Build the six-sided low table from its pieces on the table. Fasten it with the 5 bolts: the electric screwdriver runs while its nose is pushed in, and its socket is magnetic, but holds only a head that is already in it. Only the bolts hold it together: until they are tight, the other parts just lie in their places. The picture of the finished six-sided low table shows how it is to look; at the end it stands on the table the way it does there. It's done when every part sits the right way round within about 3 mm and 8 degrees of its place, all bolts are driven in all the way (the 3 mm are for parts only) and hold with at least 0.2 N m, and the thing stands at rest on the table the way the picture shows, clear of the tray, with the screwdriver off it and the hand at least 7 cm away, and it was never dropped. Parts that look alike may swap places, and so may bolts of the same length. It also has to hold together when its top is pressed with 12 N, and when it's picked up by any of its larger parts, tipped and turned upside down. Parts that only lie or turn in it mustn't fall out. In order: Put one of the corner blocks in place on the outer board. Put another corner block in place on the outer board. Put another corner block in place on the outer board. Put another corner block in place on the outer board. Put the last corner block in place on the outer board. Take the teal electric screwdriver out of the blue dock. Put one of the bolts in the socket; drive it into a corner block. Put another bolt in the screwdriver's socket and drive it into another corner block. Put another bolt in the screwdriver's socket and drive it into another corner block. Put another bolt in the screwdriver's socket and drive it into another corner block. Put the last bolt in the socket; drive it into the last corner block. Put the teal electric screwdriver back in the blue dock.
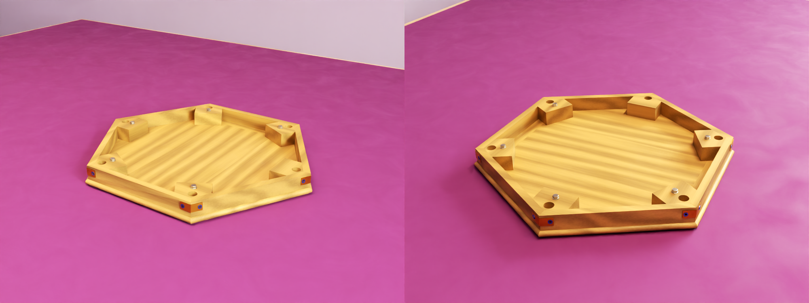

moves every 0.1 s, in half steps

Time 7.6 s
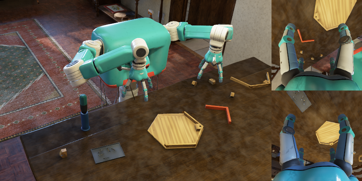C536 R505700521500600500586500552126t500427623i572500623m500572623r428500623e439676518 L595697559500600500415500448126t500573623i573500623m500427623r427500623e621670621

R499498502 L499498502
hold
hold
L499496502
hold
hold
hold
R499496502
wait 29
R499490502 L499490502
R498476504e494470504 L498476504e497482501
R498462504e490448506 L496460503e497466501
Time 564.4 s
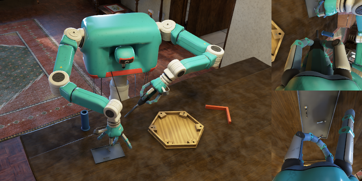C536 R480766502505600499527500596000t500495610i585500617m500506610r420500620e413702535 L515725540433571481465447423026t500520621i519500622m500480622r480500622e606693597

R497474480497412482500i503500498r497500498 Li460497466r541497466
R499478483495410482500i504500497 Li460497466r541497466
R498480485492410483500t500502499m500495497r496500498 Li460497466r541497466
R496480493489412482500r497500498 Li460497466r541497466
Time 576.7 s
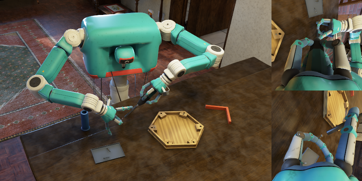C536 R486756531568571520543484411000t500496610i590500614m500505610r416500617e384718548 L515725540433572481465447423026t500520621i520500622m500480622r480500622e606693597

Li460497466r541497466
Li460497466r541497466
Li460497466r541497466
Li460497466r541497466
Li460497466r541497466
Li460497466r541497466
Li460497466r541497466
Li460497466r541497466
Li460497466r541497466
Li460497466r541497466
Li460497466r541497466
Li460497466r541497466
Li460497466r541497466
Li460497466r541497466
Li460497466r541497466
Li460497466r541497466
Li460497466r541497466
Li460497466r541497466
Rt500502500 Li460497466r541497466
Li460497466r541497466
Li460497466r541497466
Rt500502499m500494495 Li460497466r541497466
Li460497466r541497466
Rm500493495 Li460497466r541497466
Li460497466r541497466
Li460497466r541497466
Li460497466r541497466
Li460497466r541497466
Li460497466r541497466
Li460497466r541497466
Li460497466r541497466
Li460497466r541497466
Li460497466r541497466
Li460497466r541497466
Li460497466r541497466
Li460497466r541497466
Li460497466r541497466
Li460497466r541497466
Li460497466r541497466
Li460497466r541497466
Li460497466r541497466
Li460497466r541497466
Li460497466r541497466
Li460497466r541497466
Li460497466r541497466
Li460497466r541497466
Li460497466r541497466
Li460497466r541497466
Li460497466r541497466
Li460497466r541497466
Li460497466r541497466
Li460497466r541497466
Li460497466r541497466
Li460497466r541497466
Li460497466r541497466
Li460497466r541497466
Li460497466r541497466
Li460497466r541497466
Li460497466r541497466
Li460497466r541497466
Li460497466r541497466
Li460497466r541497466
Li460497466r541497466
Li460497466r541497466
Li460497466r541497466
Li460497466r541497466
Li460497466r541497466
Li460497466r541497466
Li460497466r541497466
Li460497466r541497466
Li460497466r541497466
Li460497466r541497466
Li460497466r541497466
Li460497466r541497466
Li460497466r541497466
Li460497466r541497466
Li460497466r541497466
Li460497466r541497466
Li460497466r541497466
L498498499i460497466r541497466
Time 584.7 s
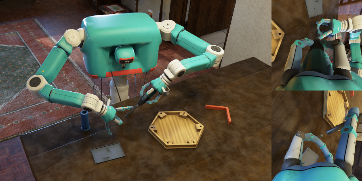C536 R486756531568571520543484411000t500496611i590500614m500504611r416500617e384718548 L515725540433572481465447423026t500520621i520500622m500480622r480500622e606693597

L494500498i460497466r541497466
L490502497i460497466r541497466
L490502499i460497466r541497466
L494500500i460497466r541497466
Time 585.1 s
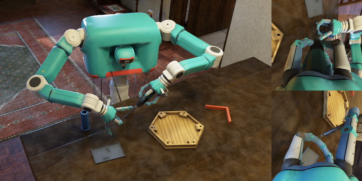C536 R486756531568571520543484411000t500496611i590500614m500504611r416500617e384718548 L514726539433571481465447423026t500520621i520500622m500480622r480500622e605694595

L496498501496502499500i460497466r541497466
L498498501485514496500i460497466r541497466
L499496504469530491500i460497466r541497466
R499494502 L498496506460540488500i460497466r541497466
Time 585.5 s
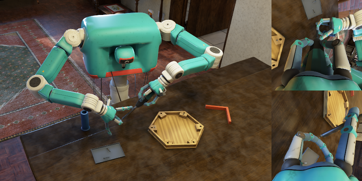C536 R486756530568571520543485411000t500496611i590500614m500504611r416500617e383718548 L513727539433572481458442430026t500520621i520500622m500480622r480500622e605694595

L498496506456544487500i460497466r541497466
L498496506454548487500i460497466r541497466
L498496506452550486500i460497466r541497466
L498496506450550485500i460497466r541497466
